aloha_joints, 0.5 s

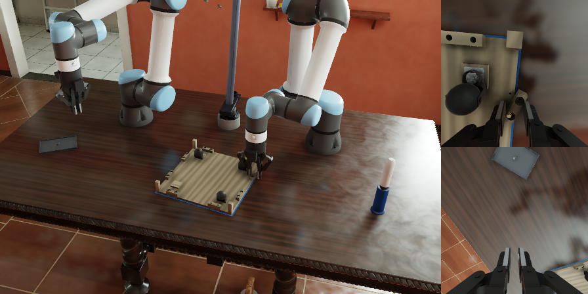R joints -23 -14 113 99 90 -83, 465 -449 276, 0 0 -100, -87 50 0, 11. L joints 17 3 139 142 90 13, 367 186 39, 0 1 -100, 8 100 1, 26. Camera 1724 401 1075, -80 -20 -56, -25 97 1
[0.300, 0.047, 2.429, 2.481, 1.579, 0.220, 0.30, -0.406, -0.249, 1.970, 1.722, 1.571, -1.455, 0.13]

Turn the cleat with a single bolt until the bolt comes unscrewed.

[0.306, 0.044, 2.431, 2.476, 1.574, 0.467, 0.21, -0.406, -0.249, 1.970, 1.722, 1.571, -1.455, 0.13]
